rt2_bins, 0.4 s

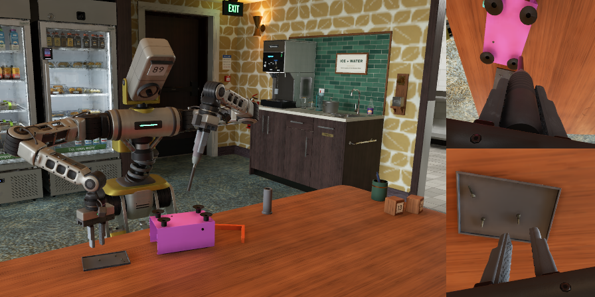R 378 -294 827, 1 0 -100, 21 -98 0, 24. L 450 48 1125, 2 -29 -96, 99 -12 6, 32. Base. Camera 1692 -629 1411, -83 52 -20, 53 85 2

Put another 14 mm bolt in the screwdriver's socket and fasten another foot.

0 127 130 100 128 130 126 232 128 128 128 128 128 128 204 128 128 128
